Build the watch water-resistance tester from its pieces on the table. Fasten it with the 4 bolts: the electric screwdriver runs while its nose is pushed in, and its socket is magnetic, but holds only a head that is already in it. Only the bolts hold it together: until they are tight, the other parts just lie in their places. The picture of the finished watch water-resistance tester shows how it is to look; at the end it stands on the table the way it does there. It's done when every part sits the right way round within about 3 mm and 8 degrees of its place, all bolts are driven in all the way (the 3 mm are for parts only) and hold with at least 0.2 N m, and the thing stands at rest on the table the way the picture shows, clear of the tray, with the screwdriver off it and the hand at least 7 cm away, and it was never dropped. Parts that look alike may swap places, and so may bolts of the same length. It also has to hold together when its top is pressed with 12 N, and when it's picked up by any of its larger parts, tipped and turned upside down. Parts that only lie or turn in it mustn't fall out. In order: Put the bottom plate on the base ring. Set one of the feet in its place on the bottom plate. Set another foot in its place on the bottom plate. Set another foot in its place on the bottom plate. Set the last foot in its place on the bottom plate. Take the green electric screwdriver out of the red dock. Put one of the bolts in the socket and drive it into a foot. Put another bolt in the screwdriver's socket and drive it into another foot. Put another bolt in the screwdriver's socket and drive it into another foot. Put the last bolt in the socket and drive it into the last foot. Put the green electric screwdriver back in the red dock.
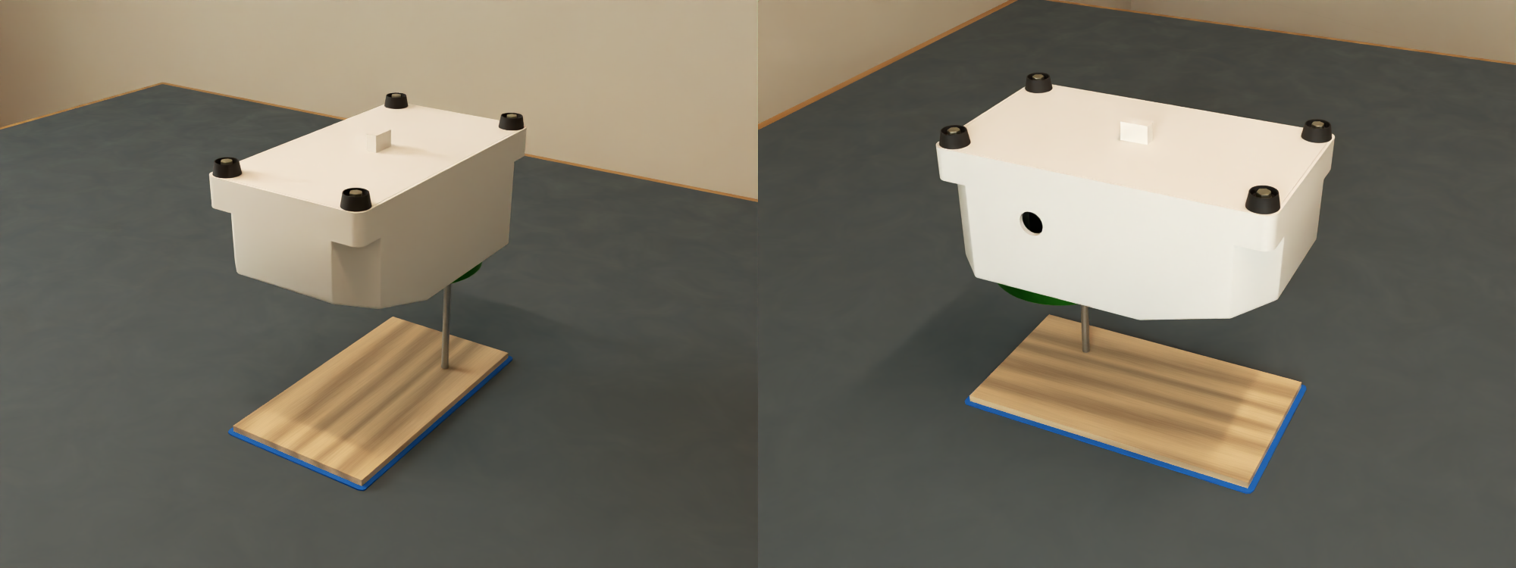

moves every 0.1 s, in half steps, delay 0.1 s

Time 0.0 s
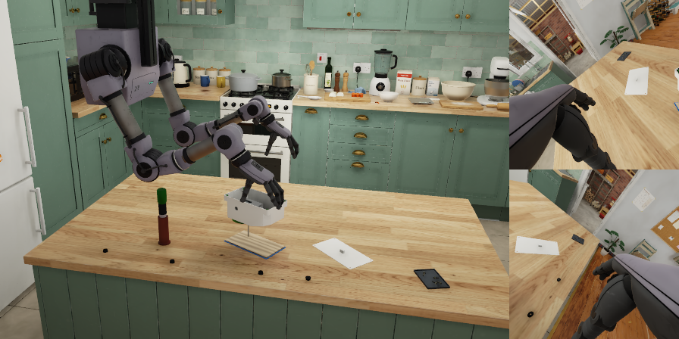C519 R511648597500600500598500479096t515488623i526605624m505606625r484606622l460602603e419631630 L533651727500600500402500521096t515512623i526395624m505394625r484394622l460398603e436634735

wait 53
Rm500492500r500498500
Rm500470494r502475500l502490504
Rm500447474r505445484l508461504
Ri500499500m500448453r504441458l512439482
Rm500469457r502461446l510448455
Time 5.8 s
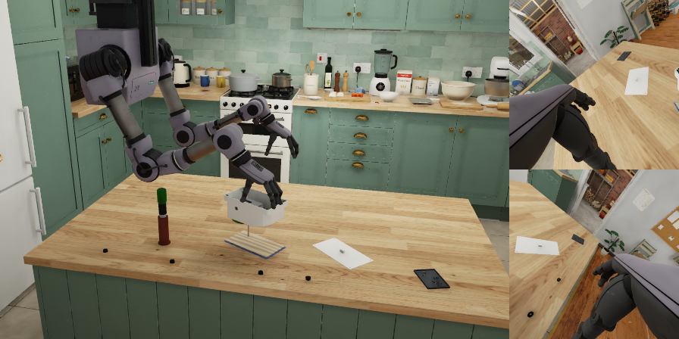C519 R511648597500600500598500479087t515488623i526605624m505574618r486579621l463588608e419631630 L533651727500600500402500521096t515512623i526395624m505394625r484394622l460398603e436634735

Rr500488463l504476457
Ri500501500m500499492r500498484
Rr500500495l500500493
Rm500500499l500500495
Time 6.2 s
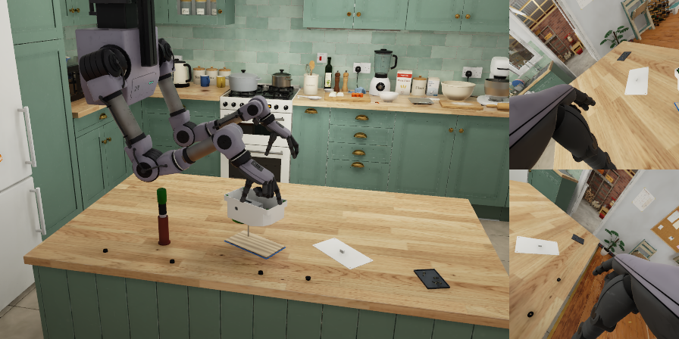C519 R511648597500600500598500479071t515488623i526605624m505544575r489540569l473538564e419631630 L533651727500600500402500521096t515512623i526395624m505394625r484394622l460398603e436634735

hold
B500499502
B501496508
B503490518
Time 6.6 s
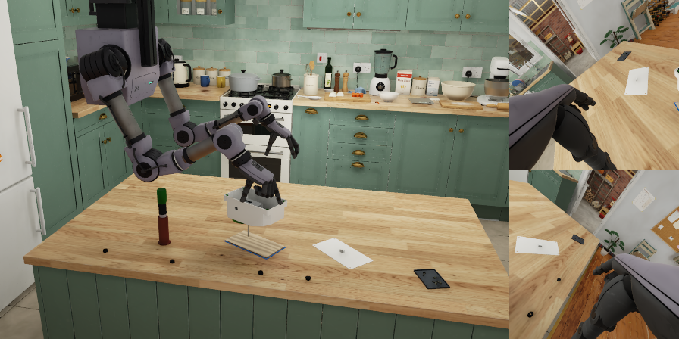C519 R511648597500600500598500479072t515488623i526605625m505544575r489540566l473538559e419631629 L533651727500600500402500521096t515512623i526395624m505394625r484394622l460398603e436634735

B505485529
B507480538
B509476545
B511471555
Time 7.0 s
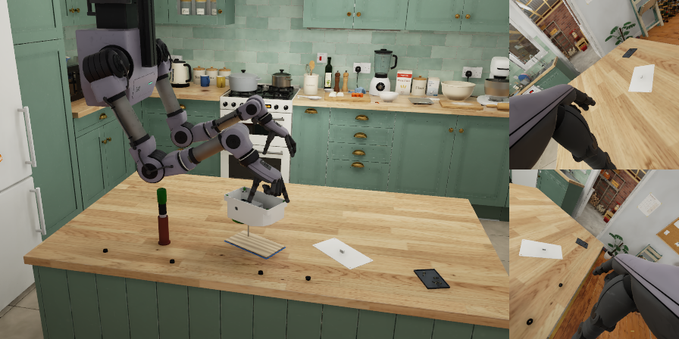C519 R520648602500600500599500488072t515488623i526605625m505544575r489540566l473538559e427631625 L530651733500600500401500512096t515512623i526395624m505394625r484394622l460398603e432634732

B512468561
B513465568
B514462574
B515460578
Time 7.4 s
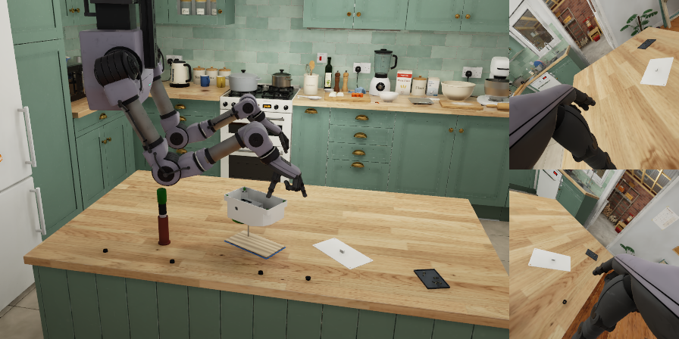C519 R535648612500600499600500504072t515488623i526605625m505544575r489540566l473538559e438631620 L524651743500600500400500496096t515512623i526395624m505394625r484394622l460398603e427634727

B516458581
B517457583
B517456584
B517457584
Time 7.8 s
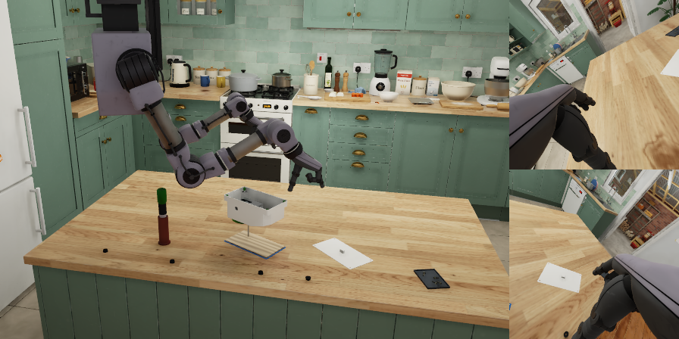C519 R555648633500600499595500530072t515488623i526605625m505544575r489540566l473538559e461631616 L510651756500600499405500470096t515512623i526395624m505394625r484394622l460398603e420634714

B517457583
B516459579
B515462574
B514465569
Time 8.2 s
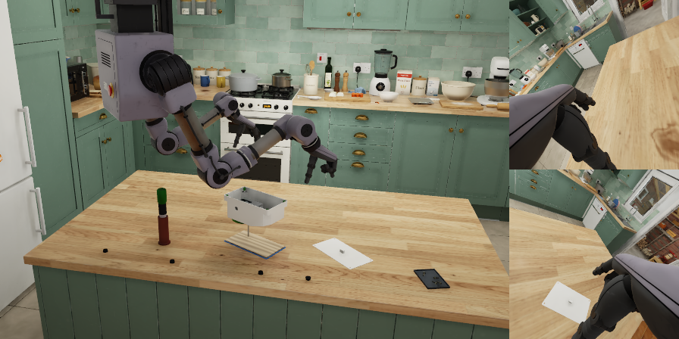C519 R566648653500600499587500550072t515488623i526605625m505544575r489540566l473538559e476631616 L496651765501600500413500450096t515512623i526395624m505394625r484394622l460398603e418634706

B512467564
B511470558
B509474550
B508478542
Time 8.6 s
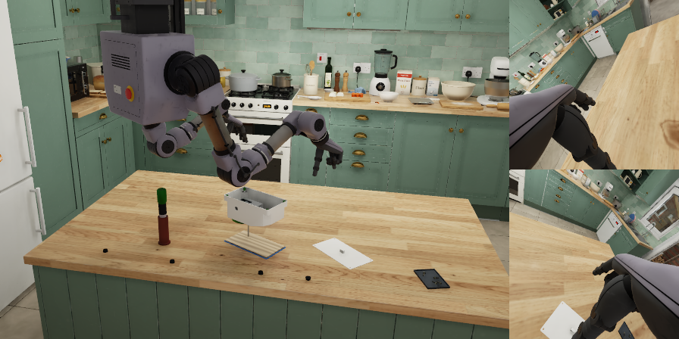C519 R573648673500600499576500565072t515488623i526605625m505544575r489540566l473538559e491631620 L483651769501600500424500435096t515512623i526395624m505394625r484394622l460398603e417634697

B506483533
B504488523
B502493513
hold
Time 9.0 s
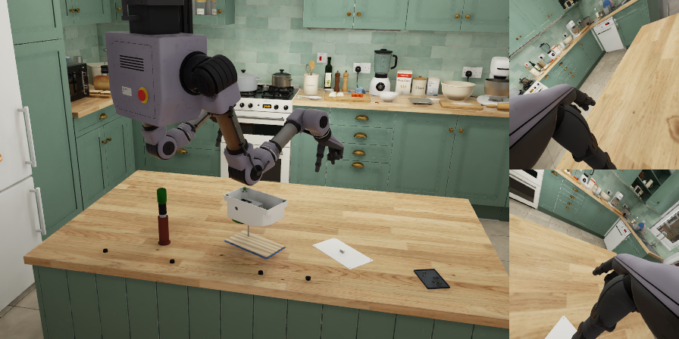C519 R575648685500600499569500573072t515488623i526605625m505544575r489540566l473538559e499631623 L476651771501600500431500427096t515512623i526395624m505394625r484394622l460398603e417634692

hold
hold
hold
hold
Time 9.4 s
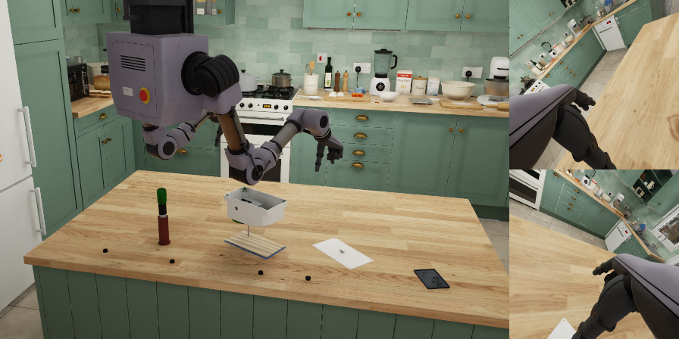C519 R575648685500600500568500573072t515488623i526605625m505544575r489540566l473538559e500631623 L475651771500600500432500427096t515512623i526395624m505394625r484394622l460398603e417634692

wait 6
R500506500 L500506500
R500522500e500522500 L500522500e500522500
R500540500e500542500 L500540500e500542500
R499550498e501556502 L499550498e501556502
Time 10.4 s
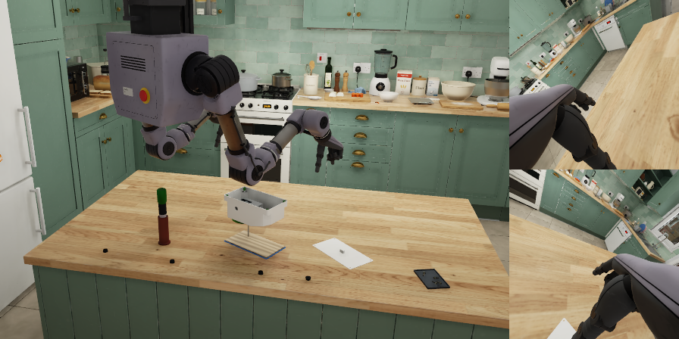C519 R575650686500600500568500573072t515488623i526605625m505544575r489540566l473538559e499632623 L475653771500600500432500427096t515512623i526395624m505394625r484394622l460398603e417635691

R500546500e501552502 L500546500e501552502
R500540500e501544502 L500540500e501546502
R500526500 L500526500
hold
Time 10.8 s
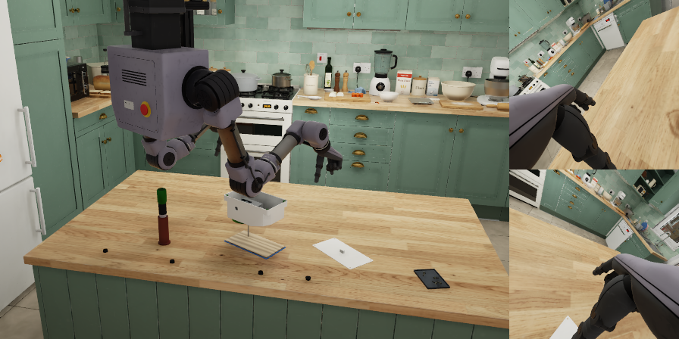C519 R575660685500600500568500573072t515488623i526605625m505544575r489540566l473538559e500643623 L475663771500600500432500427096t515512623i526395624m505394625r484394622l460398603e417645691

hold
hold
hold
hold
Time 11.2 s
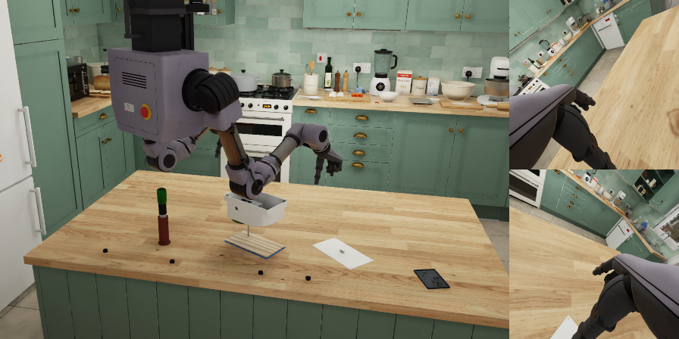C519 R575661685500600500568500573072t515488623i526605625m505544575r489540566l473538559e500644623 L475664771500600500432500427096t515512623i526395624m505394625r484394622l460398603e417646691

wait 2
R502510493500502500500t500503501i500496501
R508524484502506499500t500507501i499493501
R513546472502512499500t500510501i499490501
R521564458502518499500t500511500i499490500
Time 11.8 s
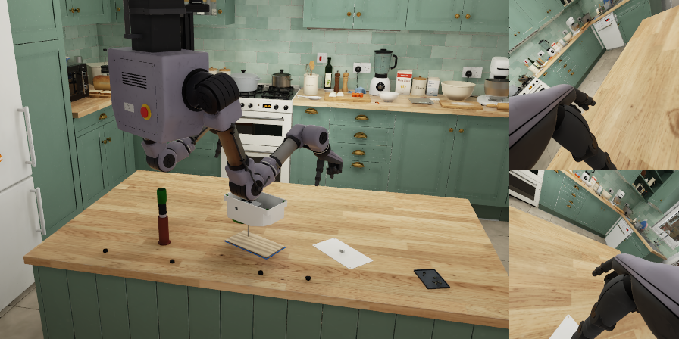C519 R576664684501600500570499572067t515491624i525601626m505544575r489540566l473538559e499644621 L475664771500600500432500427096t515512623i526395624m505394625r484394622l460398603e417646691

R525576447502520496500t500510498i499490497
R527584441502522496500t500510493i499490492
R530588438502524496500t500511489i499490489
R531584440502524496500t500511486i499491487
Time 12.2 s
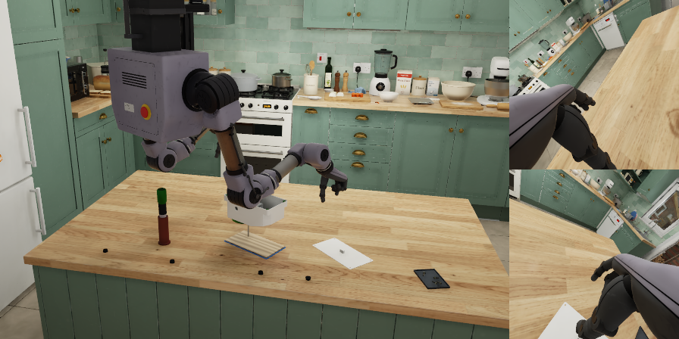C519 R581681672502600501580497560042t515507620i524585621m505544575r489540566l473538559e498648607 L475664771500600500432500427096t515512623i526395624m505394625r484394622l460398603e417646691

R531580442503522495500t500510490i499491491
R530582441503522495500t500510495i499490496
R527582443503522498500t500510499i499490499
R521580453503520498500t500506500i499495500
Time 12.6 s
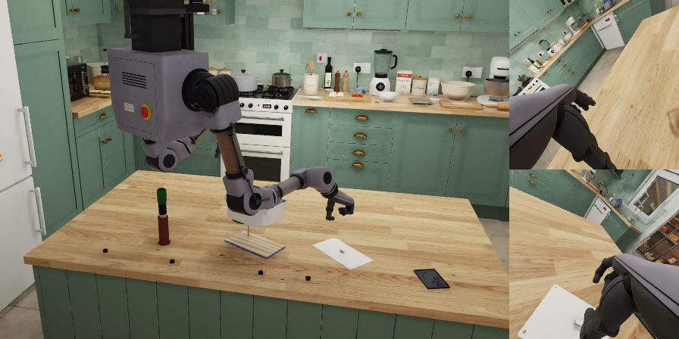C519 R587696662505600502588494548026t515518609i523574610m505544575r489540566l473538559e498648600 L475664771500600500432500427096t515512623i526395624m505394625r484394622l460398603e417646691

R515570468500514497500i499495500
R505562483500506497500i500496500
R502552496t500501500
R498542501t500502500
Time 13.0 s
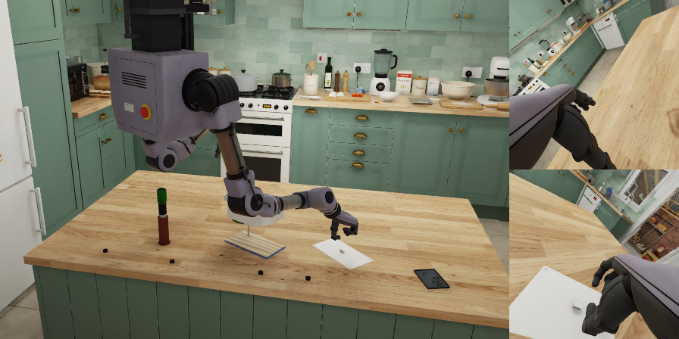C519 R590711654506600503592493538016t515524609i523566610m505544575r489540566l473538559e500648598 L475664771500600500432500427096t515512623i526395624m505394625r484394622l460398603e417646691

R498528501t500503500
Rt500501499i500498499m500500499
R500502500t501505498i500494497m500500497r500500498l500500498
Rt501508496i499491495r500500497
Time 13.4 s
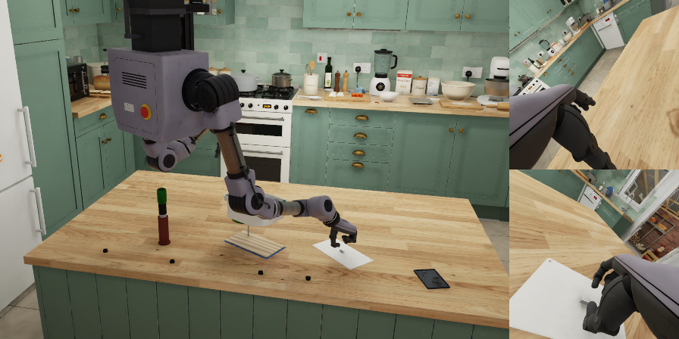C519 R590718654507600503592492538012t516527609i522564610m505544574r489540566l473538559e500648600 L475664771500600500432500427096t515512623i526395624m505394625r484394622l460398603e417646691

Rt500501500i500502501m500500501r500500501l500500501
Rr500500502
hold
hold
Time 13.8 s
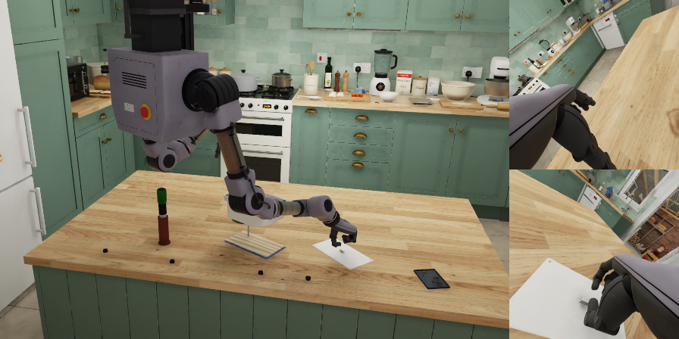C519 R590718654507600503592492538008t516530607i522562609m505544574r489540566l473538559e500648600 L475664771500600500432500427096t515512623i526395624m505394625r484394622l460398603e417646691

hold
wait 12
R500506500
R500510500
R500512500500502500500
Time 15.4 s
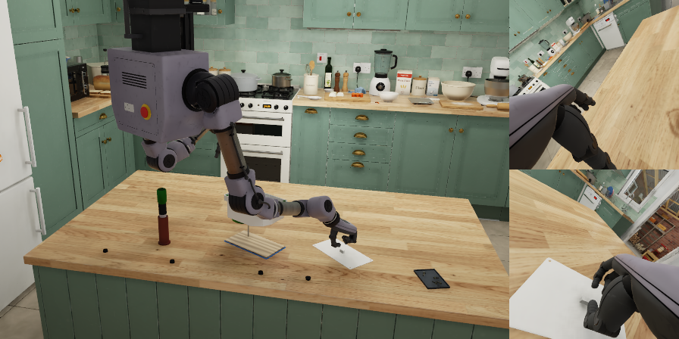C519 R590718654507600503592492538010t516528608i522564610m505544574r489540566l473538560e500648600 L475664771500600500432500427096t515512623i526395624m505394625r484394622l460398603e417646691

R501510502
R501510502
R503510500
R503510500
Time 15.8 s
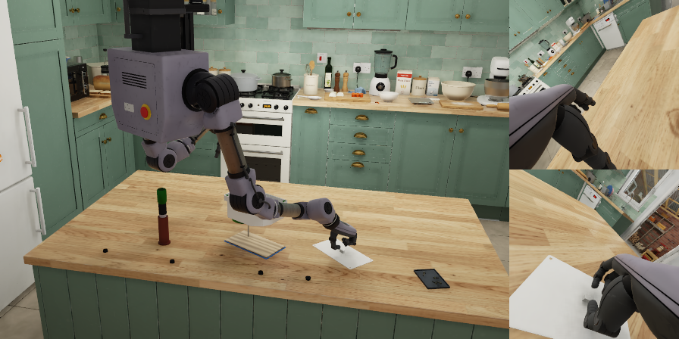C519 R590721654507600503592492538010t516528608i522564610m505544574r489540566l473538560e501648601 L475664771500600500432500427096t515512623i526395624m505394625r484394622l460398603e417646691

R503510500
R501510502
R500512500
R499510498
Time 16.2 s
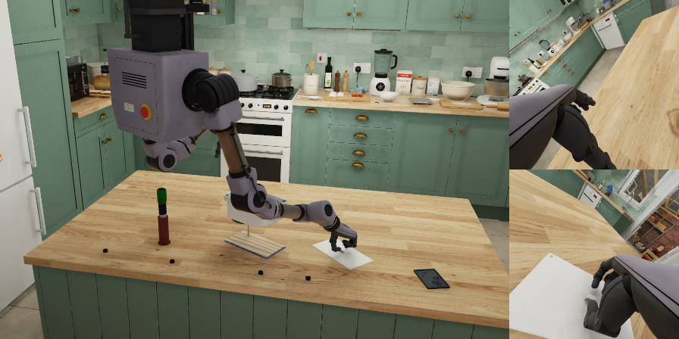C519 R591723654507600503592492538010t516528608i522564610m505544574r489540566l473538560e502647603 L475664771500600500432500427096t515512623i526395624m505394625r484394622l460398603e417646691

R500510497
R500510500
R501510502
R500508500
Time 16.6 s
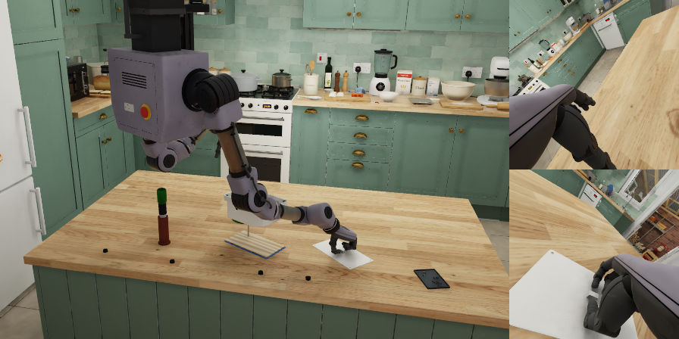C519 R591725654507600503592492538010t516528608i522564610m505544574r489540566l473538560e502647603 L475664771500600500432500427096t515512623i526395624m505394625r484394622l460398603e417646691

R500506500
R499500498
hold
hold
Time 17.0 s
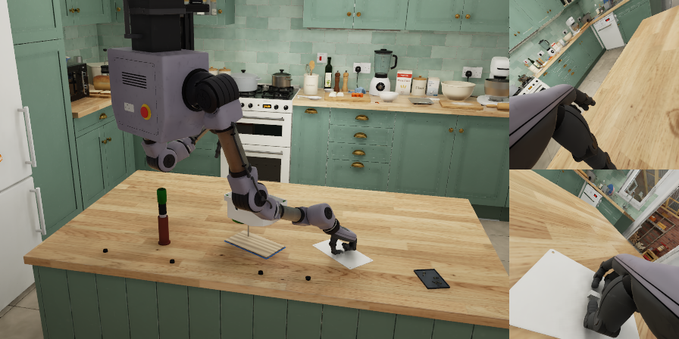C519 R591725654507600503592492538010t516529608i522564610m505544574r489540566l473538560e502647604 L475664771500600500432500427096t515512623i526395624m505394625r484394622l460398603e417646691

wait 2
Rt499499501
Rt500504501i500497500
Rt500506501i500495500
Rt500505500
Rt500503500i500495500
Rt500502500i500495500
